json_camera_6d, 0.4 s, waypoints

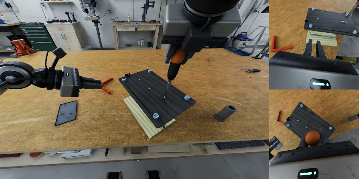R 119 -89 259, 8 32 94, 99 10 -12, 34. L -149 -21 371, 74 8 67, 47 65 -60, 15. Base. Head -2 42. Camera 449, 0 -74 -67
{"right": {"position": [0.119, -0.089, 0.259], "rotation": [0.133, -0.943, 0.305, 0.988, 0.101, -0.119], "gripper": 0.034}, "left": {"position": [-0.149, -0.021, 0.371], "rotation": [0.483, -0.758, -0.439, 0.473, 0.647, -0.598], "gripper": 0.015}, "base": [0.000, 0.000, 0.000], "head": [-0.034, 0.734]}

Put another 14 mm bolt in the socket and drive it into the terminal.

{"right": {"position": [0.119, -0.089, 0.259], "rotation": [0.133, -0.942, 0.307, 0.988, 0.101, -0.120], "gripper": 0.025}, "left": {"position": [-0.284, -0.007, 0.382], "rotation": [0.805, -0.574, -0.149, 0.376, 0.688, -0.621], "gripper": 0.010}, "base": [0.000, 0.000, 0.000], "head": [-0.035, 0.734]}
